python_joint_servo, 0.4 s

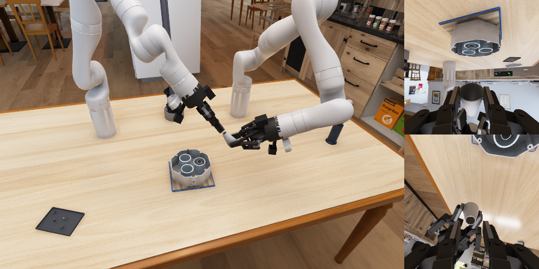R joints 46 18 12 114 -60 25 -75, 433 64 994, 26 56 -78, -96 8 -26, 32. L joints -5 49 1 91 -51 87 -34, 464 127 940, -38 -80 -46, 90 -43 0, 33. Camera 1028 -170 1438, -76 24 -61, 28 96 2
right.servo_j([0.806, 0.319, 0.208, 1.989, -1.053, 0.434, -1.307])
right.gripper.move(0.032)
left.servo_j([-0.081, 0.854, 0.013, 1.583, -0.882, 1.512, -0.588])
left.gripper.move(0.033)

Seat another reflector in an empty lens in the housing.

right.servo_j([0.799, 0.333, 0.194, 1.985, -1.078, 0.424, -1.284])
left.servo_j([-0.084, 0.854, 0.012, 1.585, -0.882, 1.512, -0.584])
left.gripper.move(0.024)
